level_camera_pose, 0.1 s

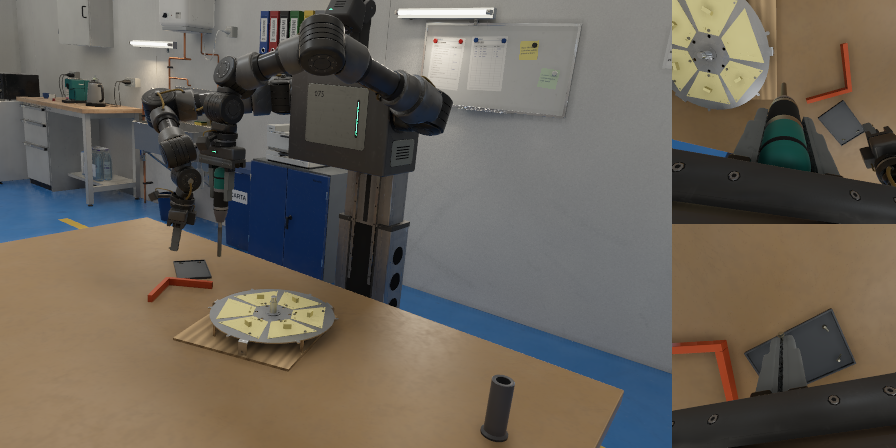R -433 515 1507, -15 99 -2, -9 0 100, 2. L -260 302 1299, -1 100 0, -84 -1 55, 36. Base. Camera 1353, 2 26 96, 100 -7 0
R392629627485599498491500600002 L435575575499600500416499555036 B500500500

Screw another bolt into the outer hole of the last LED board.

R389628621478597488454501589000 L435575575499600499416499555000
